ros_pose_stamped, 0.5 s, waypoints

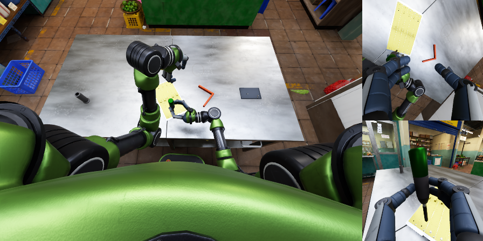R 430 69 923, 50 87 0, 86 -50 11, 23, tips 0 -21 145, 12 18 145, -12 19 146. L 491 43 1129, 35 -13 -93, 65 -68 34, 50, tips 0 34 145, 12 -33 146, -12 -33 146. Base. Camera 89 3 1577, 36 2 -93, 6 -100 0
right_pose: {position: {x: 0.4297, y: 0.0695, z: 0.9227}, orientation: {x: -0.592, y: -0.385, z: -0.631, w: 0.321}}
right_gripper: {position: 0.0230}
right_thumb: {thumb_x: 0.0000, thumb_y: -0.0214, thumb_z: 0.1449}
right_index: {index_x: 0.0115, index_y: 0.0185, index_z: 0.1455}
right_middle: {middle_x: -0.0115, middle_y: 0.0189, middle_z: 0.1459}
left_pose: {position: {x: 0.4911, y: 0.0425, z: 1.1287}, orientation: {x: 0.905, y: 0.380, z: 0.141, w: 0.130}}
left_gripper: {position: 0.0498}
left_thumb: {thumb_x: 0.0000, thumb_y: 0.0339, thumb_z: 0.1453}
left_index: {index_x: 0.0115, index_y: -0.0330, index_z: 0.1463}
left_middle: {middle_x: -0.0115, middle_y: -0.0329, middle_z: 0.1464}
base: {forward: 0.0000, left: 0.0000, turn_left: 0.000}

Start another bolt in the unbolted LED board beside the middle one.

right_pose: {position: {x: 0.4331, y: 0.0772, z: 0.9027}, orientation: {x: -0.610, y: -0.354, z: -0.611, w: 0.360}}
right_gripper: {position: 0.0082}
right_thumb: {thumb_x: 0.0000, thumb_y: 0.0003, thumb_z: 0.1360}
right_index: {index_x: 0.0115, index_y: 0.0007, index_z: 0.1378}
right_middle: {middle_x: -0.0115, middle_y: 0.0030, middle_z: 0.1401}
left_pose: {position: {x: 0.4908, y: 0.0423, z: 1.1288}, orientation: {x: 0.905, y: 0.380, z: 0.141, w: 0.130}}
left_gripper: {position: 0.0499}
left_thumb: {thumb_x: 0.0000, thumb_y: 0.0338, thumb_z: 0.1449}
left_index: {index_x: 0.0115, index_y: -0.0333, index_z: 0.1463}
left_middle: {middle_x: -0.0115, middle_y: -0.0321, middle_z: 0.1466}
